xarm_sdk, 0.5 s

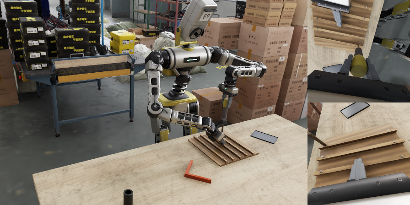R 400 68 37, -1 70 -71, 100 2 0, 0. L 282 162 210, 0 -3 -100, -100 2 0, 36. Base. Camera 1486 -1018 897, -80 45 -39, 47 88 5
right.set_servo_cartesian([400.2, 68.0, 37.0, 179.6, -44.4, 91.2])
right.set_gripper_position(0)
left.set_servo_cartesian([281.9, 161.8, 210.5, 180.0, -1.8, -91.0])
left.set_gripper_position(278)
base.move(0.0, 0.0, 0.0)

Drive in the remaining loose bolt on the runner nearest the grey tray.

right.set_servo_cartesian([400.4, 67.9, 32.2, 179.7, -43.9, 91.1])
right.set_gripper_position(1)
left.set_servo_cartesian([281.9, 161.8, 205.5, 179.9, -1.9, -91.2])
left.set_gripper_position(1)
